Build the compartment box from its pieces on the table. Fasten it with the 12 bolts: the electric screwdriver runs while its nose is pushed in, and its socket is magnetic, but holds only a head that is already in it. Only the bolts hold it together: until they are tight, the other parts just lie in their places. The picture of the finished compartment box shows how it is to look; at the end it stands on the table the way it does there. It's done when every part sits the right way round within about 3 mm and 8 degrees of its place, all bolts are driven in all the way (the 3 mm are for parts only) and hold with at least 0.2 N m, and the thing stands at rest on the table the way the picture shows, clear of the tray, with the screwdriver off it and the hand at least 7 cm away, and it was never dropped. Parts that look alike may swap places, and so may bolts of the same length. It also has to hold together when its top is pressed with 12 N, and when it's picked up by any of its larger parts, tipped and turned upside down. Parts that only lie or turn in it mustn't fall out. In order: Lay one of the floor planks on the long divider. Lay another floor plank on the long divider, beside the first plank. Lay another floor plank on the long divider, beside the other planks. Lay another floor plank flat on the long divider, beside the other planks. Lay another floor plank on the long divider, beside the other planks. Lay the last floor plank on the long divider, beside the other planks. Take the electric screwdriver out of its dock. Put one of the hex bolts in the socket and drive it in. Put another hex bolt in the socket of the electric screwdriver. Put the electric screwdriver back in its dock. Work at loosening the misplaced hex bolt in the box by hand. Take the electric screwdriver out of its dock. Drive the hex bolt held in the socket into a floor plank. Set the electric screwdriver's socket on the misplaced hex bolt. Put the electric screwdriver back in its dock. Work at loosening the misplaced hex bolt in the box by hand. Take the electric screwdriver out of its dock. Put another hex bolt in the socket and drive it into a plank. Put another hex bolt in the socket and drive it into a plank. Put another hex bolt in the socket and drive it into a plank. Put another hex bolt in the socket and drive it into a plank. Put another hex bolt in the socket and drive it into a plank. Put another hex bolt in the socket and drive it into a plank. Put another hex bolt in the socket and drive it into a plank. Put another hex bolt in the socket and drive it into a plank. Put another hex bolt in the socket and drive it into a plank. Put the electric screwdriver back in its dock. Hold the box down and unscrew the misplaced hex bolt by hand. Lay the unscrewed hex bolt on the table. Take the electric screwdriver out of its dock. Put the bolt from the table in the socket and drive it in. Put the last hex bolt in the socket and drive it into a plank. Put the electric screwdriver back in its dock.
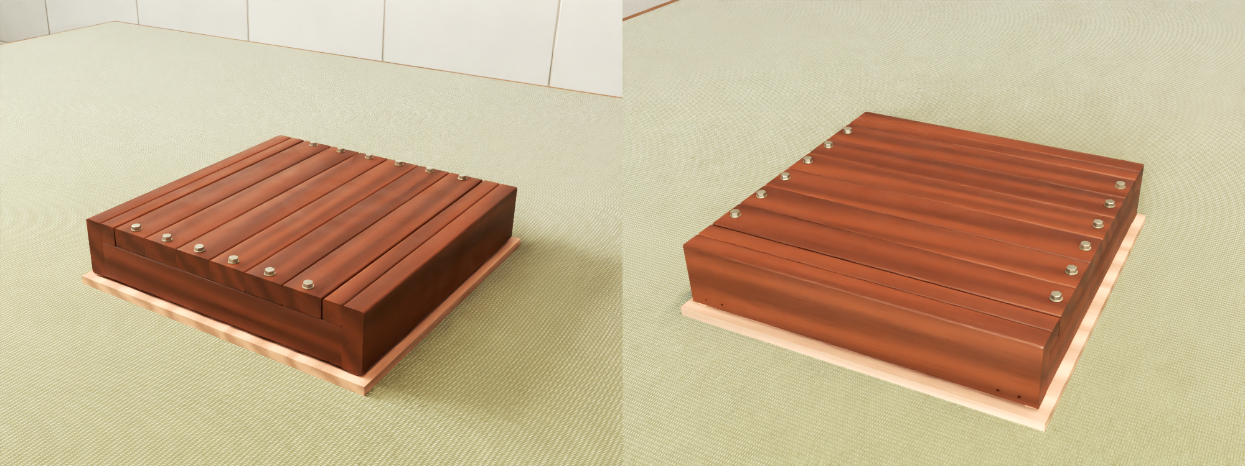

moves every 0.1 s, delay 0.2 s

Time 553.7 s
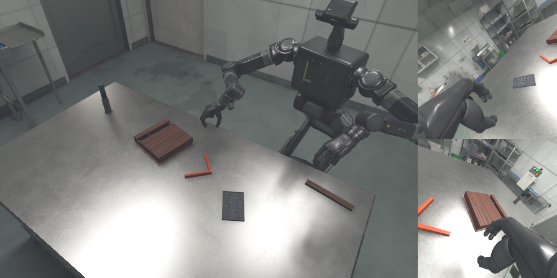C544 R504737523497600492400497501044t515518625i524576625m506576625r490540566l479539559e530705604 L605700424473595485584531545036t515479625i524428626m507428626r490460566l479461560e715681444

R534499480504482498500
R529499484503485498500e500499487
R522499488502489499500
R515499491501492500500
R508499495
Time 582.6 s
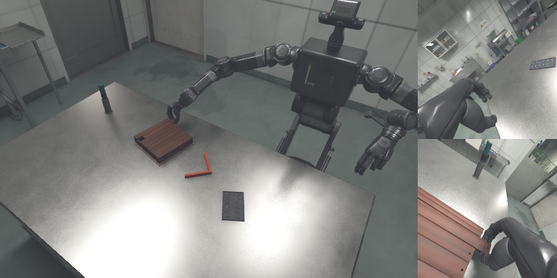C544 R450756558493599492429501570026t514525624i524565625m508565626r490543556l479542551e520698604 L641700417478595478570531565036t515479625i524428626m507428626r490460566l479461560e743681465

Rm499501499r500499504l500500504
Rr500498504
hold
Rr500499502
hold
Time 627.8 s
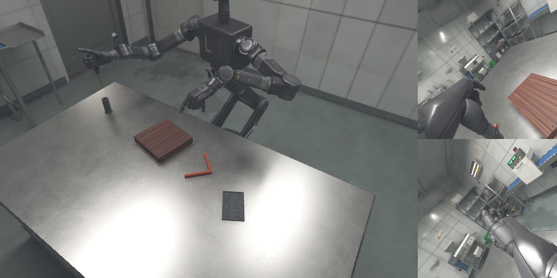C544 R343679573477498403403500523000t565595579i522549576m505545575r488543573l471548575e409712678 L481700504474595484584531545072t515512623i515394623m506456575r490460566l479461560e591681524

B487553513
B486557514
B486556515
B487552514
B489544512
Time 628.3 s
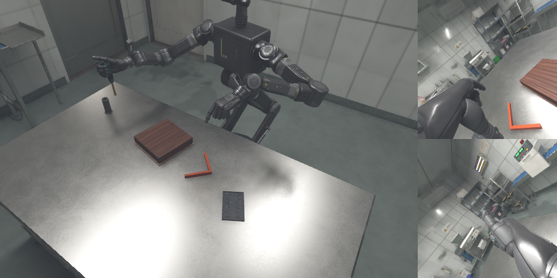C544 R371678548481498402402499519000t565595579i522549576m505545575r488543573l471548575e429712659 L512700486474595483581531549072t515512623i515394623m506456575r490460566l479461560e617681513

B492533508
B495522505
hold
hold
hold
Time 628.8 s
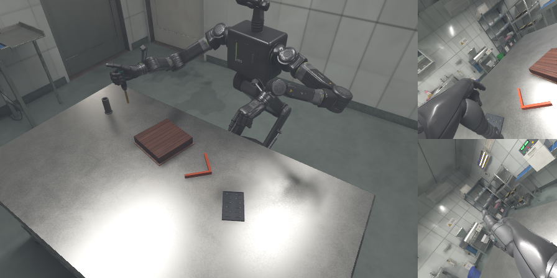C544 R391678533484498401401499516000t565595579i522549576m505545575r488543573l471548575e447712643 L533700475474595483580531552072t515512623i515394623m506456575r490460566l479461560e640681504

hold
hold
hold
hold
hold
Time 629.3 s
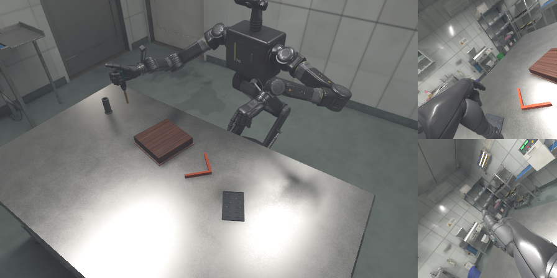C544 R390679533485498401401499515000t565595579i522549576m505545575r488543573l471548575e447712643 L532700476475595483580531552072t515512623i515394623m506456575r490460566l479461560e640681505

hold
hold
hold
R501500501e504507495 L501500501
R501506500e516529481 L500507501e498513499
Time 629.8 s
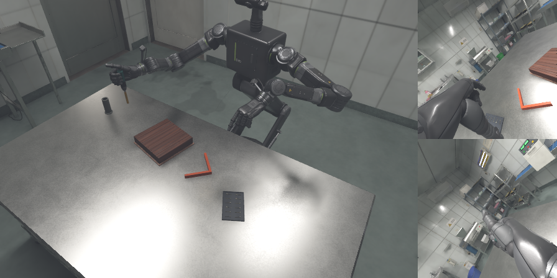C544 R390679533485498401401499515000t565595579i522549576m505545575r488543573l471548575e447712643 L532700476474595483580531552072t515512623i515394623m506456575r490460566l479461560e640681505

R500516500e526549467 L500516500e496526498
R499525500e530557461 L500523500e496534498
R499524500e529552460 L501523500e497533497
R501519501e528543460 L501519501500500500500e497529498
R502508503e526528462 L501510502e497521498
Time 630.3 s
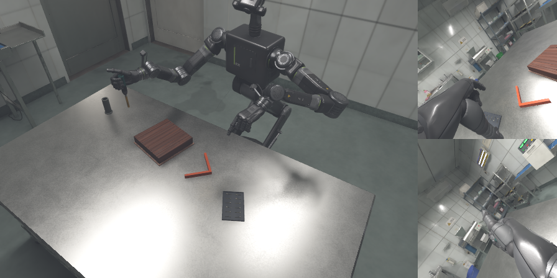C544 R389687533485499401401499515000t565595579i522549576m505545575r488543573l471548575e456728632 L532707475474595483580531552072t515512623i515394623m506456575r490460566l479461560e639690504

R502499503e521512470 L501501503
Rl500499499
L501498502
hold
Rr500500497
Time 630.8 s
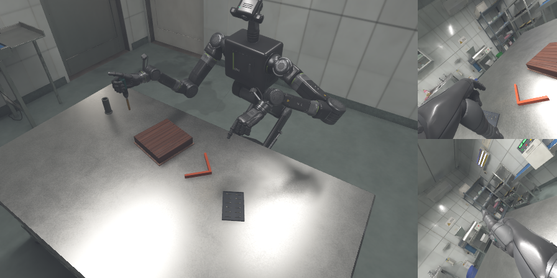C544 R390690533484498401401499516000t565595579i522549576m505545574r488543573l471547575e467741616 L532711476474595483580531552072t515512623i515394623m506456575r490460566l479461560e639698504

hold
Rm500500496
hold
hold
R500499502
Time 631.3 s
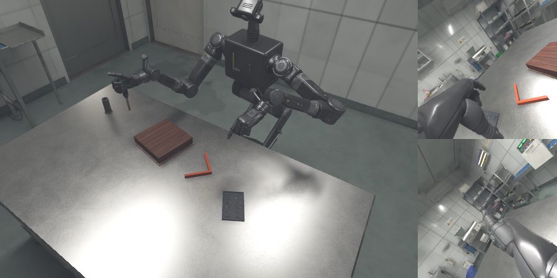C544 R390690533484498401401499516000t565595579i522549576m505545574r489543573l471547575e467741616 L532711475475595483580531552072t515512623i515394623m506456575r490460566l479461560e639698504

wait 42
L500499501t500499500i499504501
L500503496500498500500t500494501i499514502
L501509490501495499500t500488502i500518496
L501515482502492498500t500486500i500515492
L501518477503490497500t500487495i501512484
L501522470504488497500t500489490i501511488
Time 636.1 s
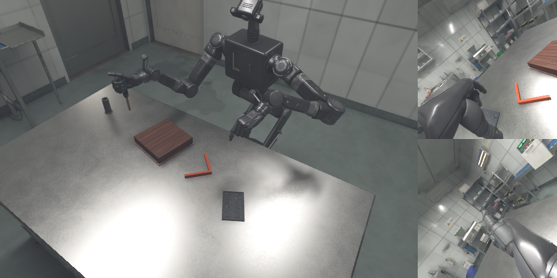C544 R390690533484498401401499516000t565595579i522549576m505545574r489543573l471547575e467741617 L533713473476595483578530554058t515506624i515409624m506456575r490460566l479461560e638699504

L502525466504486497500t501489484i502511493
L502527464504485496500t501490487i501510498
L503528464504485496500t501489492i501510499
L503528464504485496500t501490497i502512500
Ri500499497 L503528464504485496500t501489499i501510500
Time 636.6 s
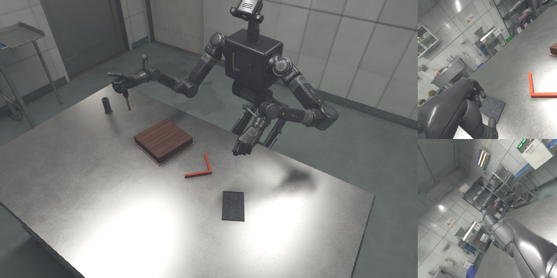C544 R390690533484498401401499516000t565595579i522549576m505545574r489543573l471547575e467741617 L534724459483597485568522570030t516486611i517427608m506456575r490460566l479461560e631706502

L502528464504485496500t501492500i501505500
L502528465504486496500t500494500i500503500
L501527469503487497500t500493500
L501527474502489497500t500501500i500503499
L499527480501492498500t501500498i501505497m500500498r500499498l500499498
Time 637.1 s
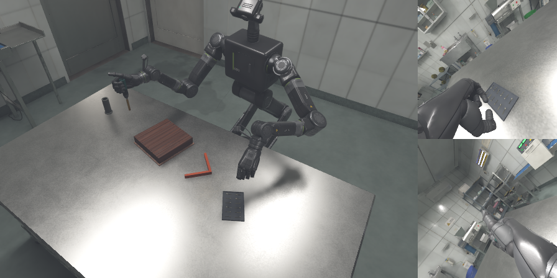C544 R390690533484498401401499516000t565595579i522548576m505545574r489543573l471547575e467741617 L536742438494600492546510588007t517470607i518441608m506456575r490460566l479461560e619714499

L499528486501494498500t501496497i502508496m500500497r500500497l500500497
L499527492500496499500t501492496i502508496m500500497r500500497
L500522497i500504498m500500497r500500497l500500497
L501517500t499500502i498492504m500500503r500500502l500500502
L501512501m500500502r500500502l500500502
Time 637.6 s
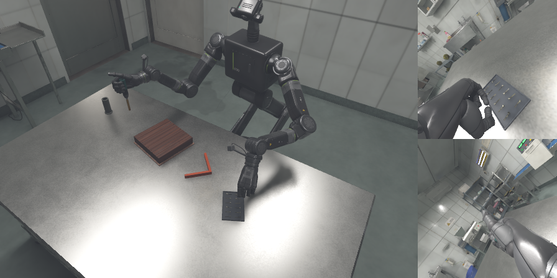C544 R390690533484498401401499516000t565595579i522548576m505545574r489543573l471547575e467741617 L536757429499600495534505594000t518464604i520449604m506456572r490460563l479461557e609719499

L500506501t499502503i499494503m500500502
Lm500500501r500500502l500500501
Ll500500501
hold
hold
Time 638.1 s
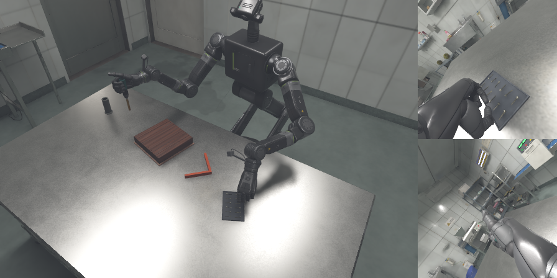C544 R390690533484498401401499516000t565595579i522548576m505545574r489543573l471547575e467741617 L536763428499600495533505594000t517464606i519442608m506457573r490460565l479461559e609721500

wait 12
L498500502
L493503504500498500500
L492506505
L495508503
L499508502500499500500
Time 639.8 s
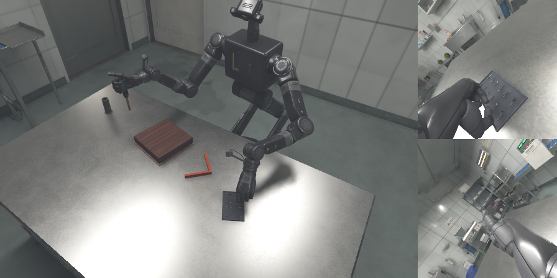C544 R390690533484498401401499516000t565595579i522548576m505545574r489543573l471547575e467741617 L535764429499600495532505594000t517465607i519442608m506457574r490460566l479461559e608722500

L500506501
L500504501
L500502501
L500501501
L500500501
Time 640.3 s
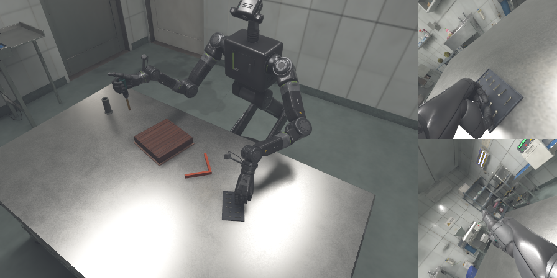C544 R390690533484498401401499516000t565595579i522548576m505545574r489543573l471547575e467741617 L534768429499600495531505595000t517465607i519442608m506457574r490460566l479461559e606723501

hold
hold
hold
hold
hold
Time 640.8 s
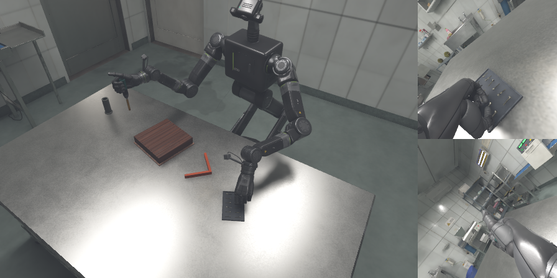C544 R390690533484498401401499516000t565595579i522548576m505545574r489543573l471547575e467741617 L534768429499600495531505595000t517465607i519442608m506457574r490460566l479461559e606724501

Lt500498500i500503500e494512507
Lt500495500i500505500
hold
L501499501t500496500i500504500
Lt500497500i500503500
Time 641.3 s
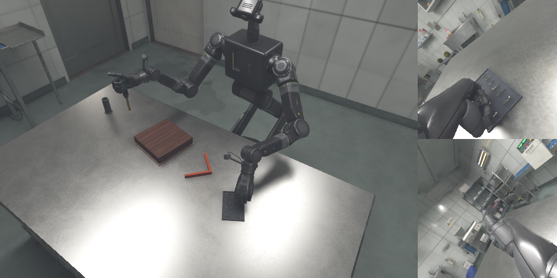C544 R390690533484498401401499516000t565595579i522548576m505545574r489543573l471547575e467741617 L534768429499600495531505595000t517461607i519446608m507457574r490460566l479461559e605727503

Lt500500499i500502499
Lt501498497i501504497m500500498r500500498l500500499
Lt501495496i501506496m500500497r500500497l500500497
Lm500500497r500500497l501500497
Lm500500497r500500497
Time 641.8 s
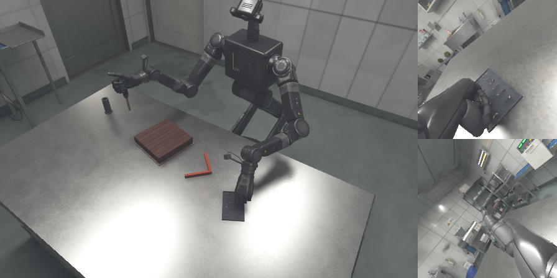C544 R390690533484498401401499516000t565595579i522548576m505545574r489543573l471547575e467741617 L534768429499600495531505595000t517460606i519447608m507457574r490460566l479461559e605727503

Lt501497499i501503498m500500497r500500497l500500498
Lm500500497r500500497l500500498
L500499501m500500497r500499498l500499498
L500496501t500497499
L500493501r500499499l500499499
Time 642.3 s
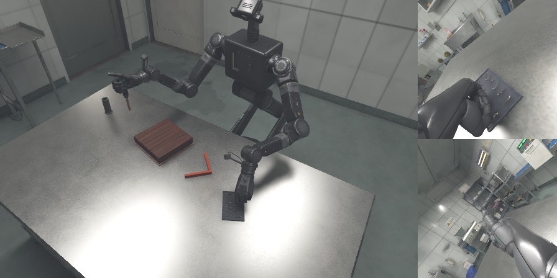C544 R390690533484498401401499516000t565595579i522548576m505545574r489543573l471547575e467741617 L534768429499600495531505595000t518460606i519447608m507456568r490460561l479461555e605727503

L500490500m500499499r500499499
L501490500i500504498r500499498l500499499
L500493501m500499498l500499499
Lr500499498l500499499
hold
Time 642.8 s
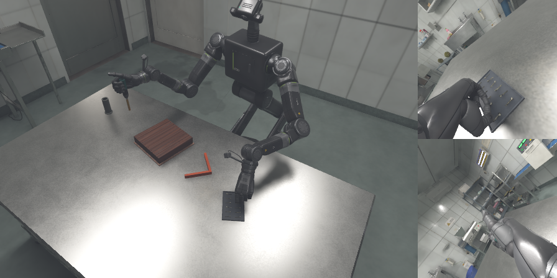C544 R390690533484498401401499516000t565595579i522548576m505545574r489543573l471547575e467741617 L534766429499600495531505595000t517460606i519447608m507456566r490458558l479459553e605726503

Ll500500499
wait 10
R500498501 L501496501
R501497498500500499500 L501489501
R502495495501500497500e498496495 L500481501
R502495493501501497500e496494496 L497476504501500501500
R501494493501501497500 L493476508502500503500
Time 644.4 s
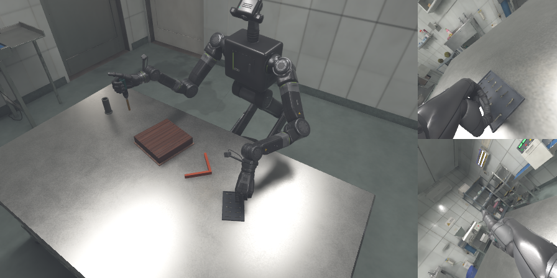C544 R390690533484498401401499516000t565595579i522548576m505545574r489543573l471547575e467741616 L534765429499600495531505595000t517460606i519448608m507455564r490458557l479459552e605725502

R501495493500501497500e495493496 L487477513503500505500
R502493492500500496500 L481481517504500506500
R501493491501501496500e493491494 L474484523506500508500
R502492490501501495500 L469488527507500510500
R502492490501501495500e494489493 L465492531507500512500
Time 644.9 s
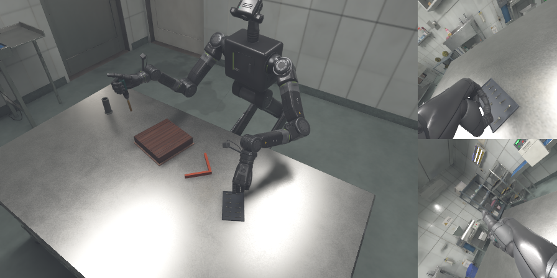C544 R391688528483500401402505517000t565595579i522548576m505545574r489543573l471547575e465738614 L528753434493600499531503595000t517460606i519448608m507455564r490458557l479459552e604723501

R503492489500500495500e494489494 L464493533507500512500
R503493489501501495500e492488496 L465493533508500512500
R503493488501501495500e491487496 L464493533509500512500
R503492488501501495500e489485497 L464493532508500512500
R503493487500500494500e490485497 L464493532508500513500
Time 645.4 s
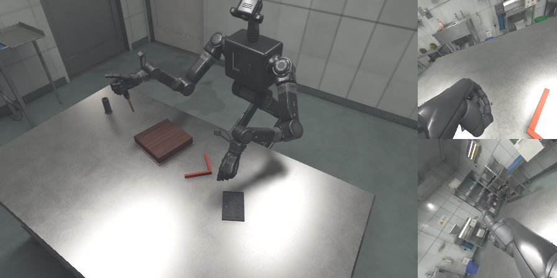C544 R392685522482502402403514518000t565595579i522548576m505545574r489543573l471547575e462733610 L510749449473596511530498595000t517460606i519448608m507455564r490458557l479459552e597728503

R503493487501501494500e492485494 L464493531508500513500
R503493488501501494500e494485492 L464494531508500513500
R503494488501501494500e496486491 L464495531508500512500
R504494488501501494500e497486491 L464494531507500512500
R504494487501501495500e497486491 L463494532507500512500
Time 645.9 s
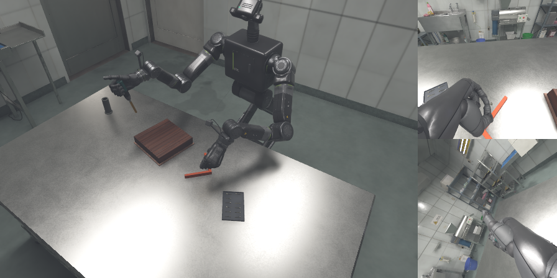C544 R393683515481504402404522520000t565595579i522548576m505545574r489543573l471547575e458725607 L492746463455586523531491595000t517460606i519448608m507455564r490458557l479459552e587734508

R504494486501501495500e497485491 L464494533508500512500
R504494486501500494500 L465494532508500512500
R504494487500500494500e498484491 L464494532508500513500
R504495487500501494500 L465495531508500513500
R504495488501501495500e498484492 L464494532508500512500e480505517
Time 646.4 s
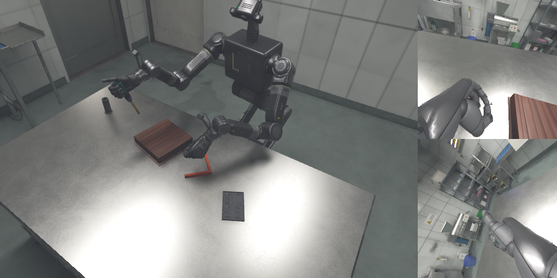C544 R394681508480506402407531521000t565595579i522548576m505545574r489543573l471547575e457718602 L472744480438570534534485593000t517460606i519448608m507455564r490458557l479459552e576740515

R505494489501501495500e497484494 L464493531507500512500e485499507
R504495491501501496500 L463492531507500512500e488493499
R503496492501500496500e498487495 L465493531507500512500e489491496
R503496492501500496500 L467493530507500512500e488491498
R503496493501501496500 L472495527507500511500
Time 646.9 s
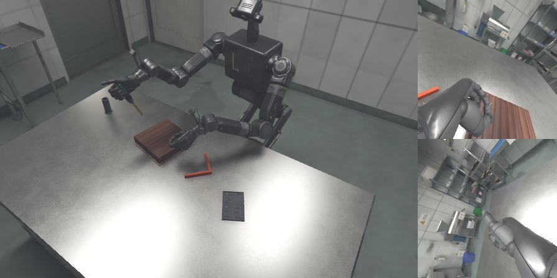C544 R396679502479508403411540523000t565595579i522548576m505545574r489543573l471547575e456711598 L452741496424550542538481591000t517460606i519448608m507455564r490458557l479459552e567741521

R504496493 L476495524506500509500
R502496496501500498500 L484497517504499506500e487503512
R502496497500500498500 L489497511502499504500
R502497497500500498500 L495497506
R502498496501501498500
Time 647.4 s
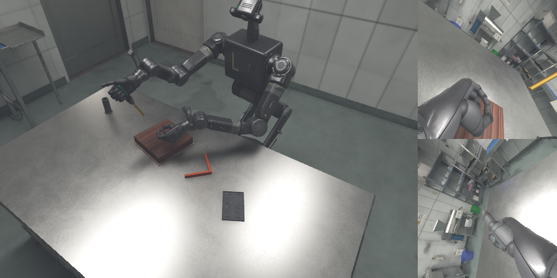C544 R397678497479510403414545523000t565595579i522548576m505545574r489543573l471547575e456706595 L435738510417529547542478588000t517460606i519448608m507455564r490458557l479459552e560740525

R502497498 Li501504497
hold
hold
hold
hold
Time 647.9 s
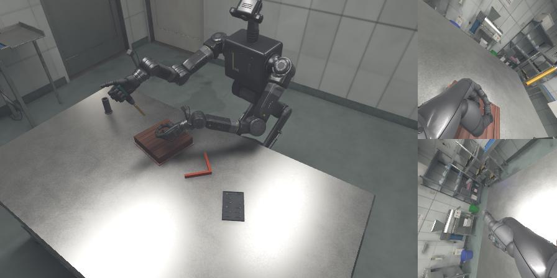C544 R398678495478511403415547524000t565595579i522548576m505545574r489543573l471547575e457704594 L434737512416528547542478588000t517460606i519448608m507455564r490458557l479459552e559740526

hold
Lt501498499
hold
Lt500498499
hold
hold
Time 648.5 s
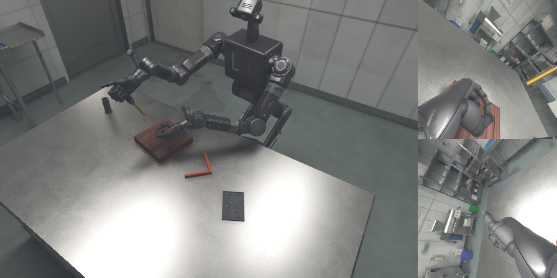C544 R397678496478511403415547524000t565595579i522548576m505545574r489543573l471547575e457704594 L434737512416528547542478588000t518460606i519448608m507455564r490458557l479459552e559740526

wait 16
R504500501498497500500e497503505
R507503501496493500500 L499497501
R510507502494490499500e495517514 L498496501
R514508502493487499500e492518519 L498495501
R516509503492486500500e489518525 L499496501
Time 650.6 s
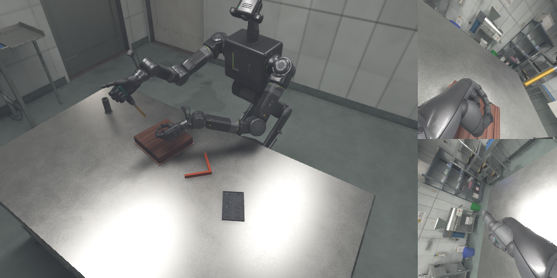C544 R399678495483508402414547519000t565595579i522548576m505545574r489543573l471547575e456707596 L434737512416528547542478588000t518460606i519448608m507455564r490458557l479459552e559740526

R517509503491485500500 L499496501
R518511503491484500500e495518522
R517511503491484500500
R515510503492487500500
R512510503493489500500
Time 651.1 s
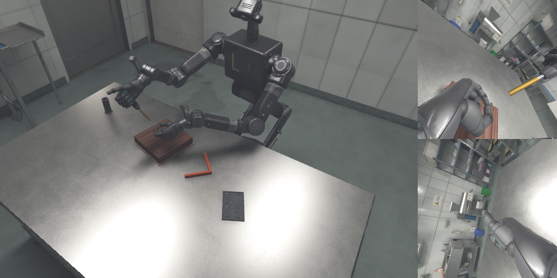C544 R407683496507493400413548490000t565595579i522548576m505545574r489543573l471547575e453717606 L432736512416528547542478588000t518460606i519448608m507455564r490458557l479459552e557739526

R510507502496492500500
R506505502498496500500
R504502501
hold
hold
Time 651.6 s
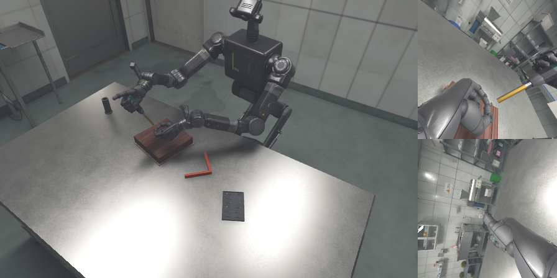C544 R413688498523483404416546471000t565595579i522548576m505545574r489543572l471547575e452722612 L432736512416528547542478588000t518460606i519448608m507455564r490458557l479459552e557739526

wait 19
Lt500498500
hold
hold
hold
hold
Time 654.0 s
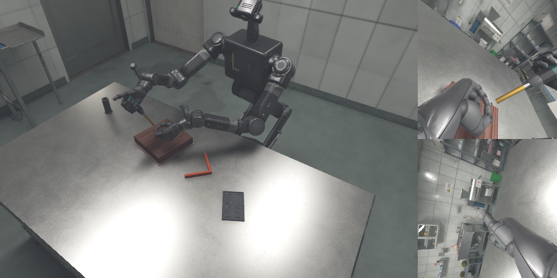C544 R413689498523482404416546471000t565595579i522548576m505545574r489543572l471547575e453723612 L432736512416528547542478588000t518460606i519448608m507455564r490458557l479459552e557739526

L501497501
L500495501501501500500
L499493501
L499493501
L500494501
L500495500
hold
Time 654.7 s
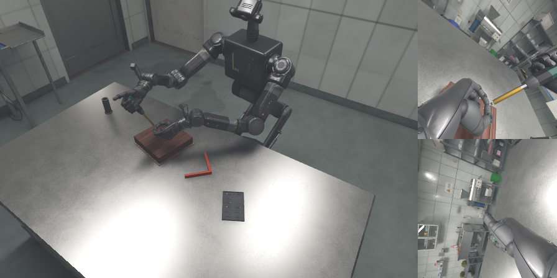C544 R413689498523482404416546471000t565595579i522548576m505545574r489543572l471547575e453723612 L432734512417527548542477587000t518460606i519448608m507455564r490458557l479459552e556738525

hold
L501499501
hold
hold
hold
L502499500
hold
L502499500
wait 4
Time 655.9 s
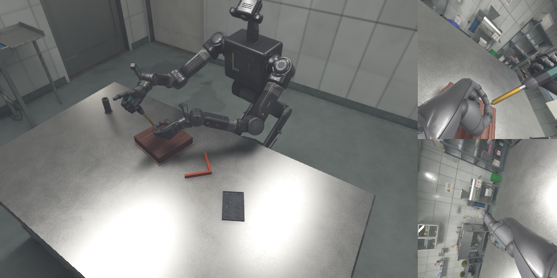C544 R413689498523482404416546471000t565595579i522548576m505545574r489543572l471547575e453723612 L432733512417527548543477587000t518460606i519448608m507455564r490458557l479459552e556738525

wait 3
L501497501
L500495500
L500494500
L500496500t500498499
hold
hold
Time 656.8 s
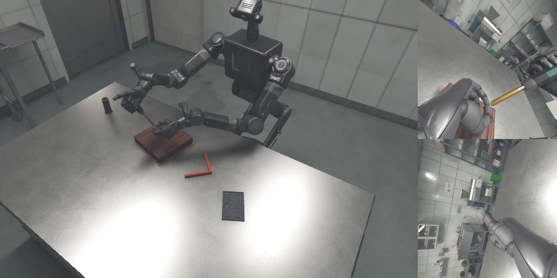C544 R413689498524483404416546471000t565595579i522548576m505545574r489543572l471547575e452723613 L431732512417527548542477587000t518460606i519448608m507455564r490458557l479459552e556738525

L502500501
L503501501
L504503500
Rm500500496l500499499 L505505500
L506507501
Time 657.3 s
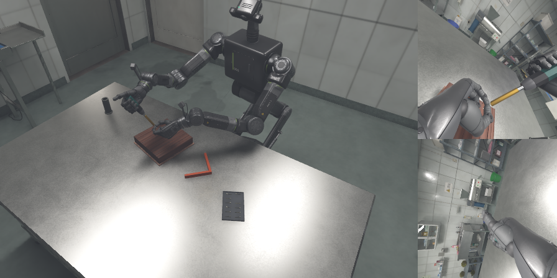C544 R413689498523483404416547471000t565595579i522548576m505545574r489543572l471547575e453723613 L431732512417527548543477587000t518460606i519448608m507455564r490458557l479459552e556738525

L507508501
Rr500500497 L506508500
L505506500t500497499
L503503501t500497498i500502499
L502500501
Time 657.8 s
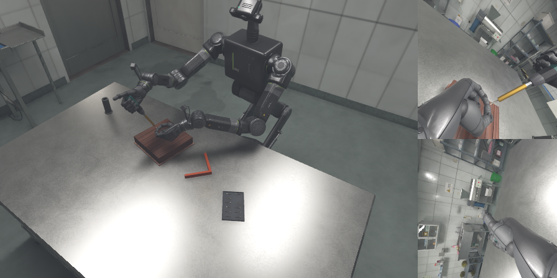C544 R413689498523482404416546471000t565595579i522548576m505544574r489543572l471546574e453723612 L434737512417527548542477588000t518460606i520449607m507455564r490458557l479459552e558740526

hold
hold
hold
hold
hold
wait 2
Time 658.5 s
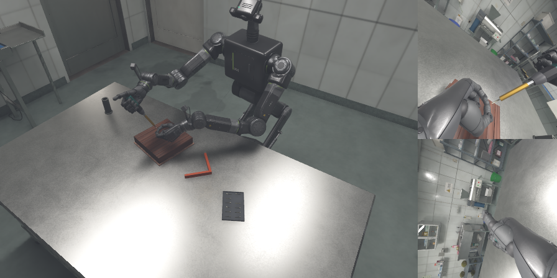C544 R413689498523482404416546471000t565595579i522548576m505544574r489542572l471546574e453723612 L434738512417527548543477587000t518459606i519449607m507455564r490458557l479459552e559741526

hold
hold
hold
hold
hold
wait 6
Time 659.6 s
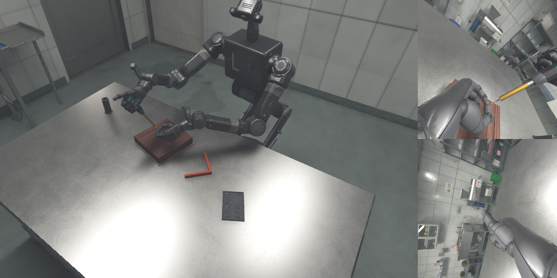C544 R413689498523482404416546471000t565595579i522548576m505544574r489542572l471546574e453723612 L434738512417527548543477587000t518459606i519449607m507455564r490458557l479459552e559741526

hold
hold
hold
hold
hold
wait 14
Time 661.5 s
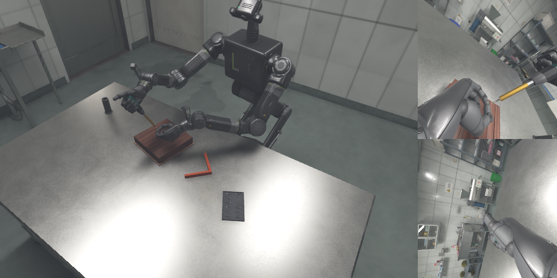C544 R413689498523482404416546471000t565595579i522548576m505544574r489542572l471546574e453723612 L434738512417527548543477587000t518459606i519449607m507455564r490458557l479459552e559741526

hold
hold
hold
hold
hold
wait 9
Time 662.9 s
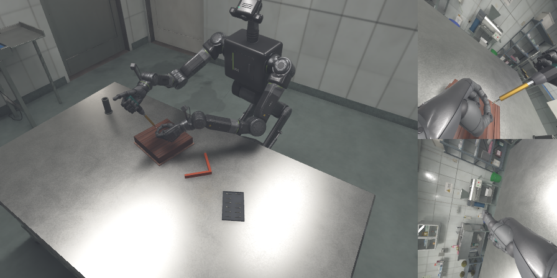C544 R413689498523482404416546471000t565595579i522548576m505544574r489542572l471546574e453723612 L434738512417527548543477587000t518459606i519449607m507455564r490458557l479459552e559741526

hold
hold
hold
hold
hold
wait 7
